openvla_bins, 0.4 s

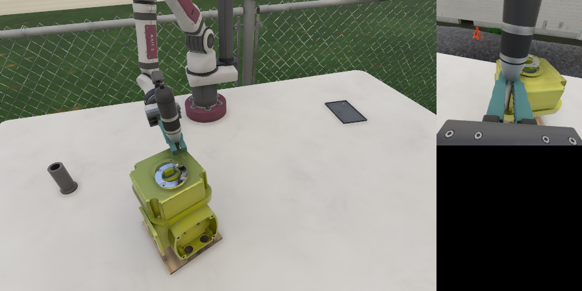R -89 4 543, 41 74 -54, -91 30 -27, 10. Camera 561, -4 -76 -65

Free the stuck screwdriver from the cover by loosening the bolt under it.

128 128 128 128 128 128 1
